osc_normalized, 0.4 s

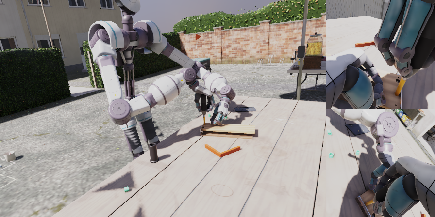R 506 80 906, -6 -8 -100, 71 70 -10, 25, tips 22 36 153, 34 80 154, 8 82 153. L 551 97 805, -45 -45 -77, -71 71 0, 0, tips 24 -51 132, 28 -66 135, 9 -55 86. Base. Camera 1133 -1066 1352, -61 73 -31, 78 61 -11

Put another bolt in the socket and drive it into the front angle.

[-0.002, 0.001, 0.036, 0.000, 0.000, 0.000, 0.83, 0.000, 0.000, 0.000, -0.001, -0.006, 0.000, 0.000, 0.000, 0.000, 0.000, 0.000, 0.000, 0.000, 0.000, 0.000, 0.99, 0.000, 0.000, 0.000, 0.000, 0.000, 0.000, 0.000, 0.000, 0.000, 0.000, 0.000, 0.000]
